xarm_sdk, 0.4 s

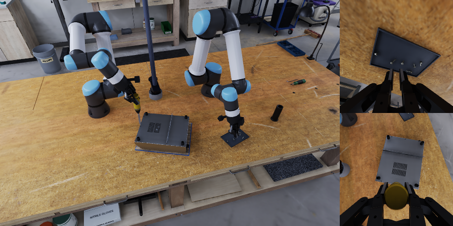R 345 -162 284, 9 47 -88, 98 -20 0, 36. L 540 378 56, 24 22 -95, -66 75 1, 13. Camera 1235 -184 999, -71 17 -69, 25 97 -2
right.set_servo_cartesian([344.9, -161.6, 284.0, -179.7, -28.8, 78.6])
right.set_gripper_position(358)
left.set_servo_cartesian([540.1, 377.7, 56.3, 179.2, 19.0, -139.2])
left.set_gripper_position(126)

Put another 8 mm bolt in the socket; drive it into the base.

right.set_servo_cartesian([344.8, -161.7, 285.0, -179.7, -28.7, 78.6])
right.set_gripper_position(261)
left.set_servo_cartesian([537.9, 380.1, 57.1, 179.3, 16.5, -165.4])
left.set_gripper_position(93)
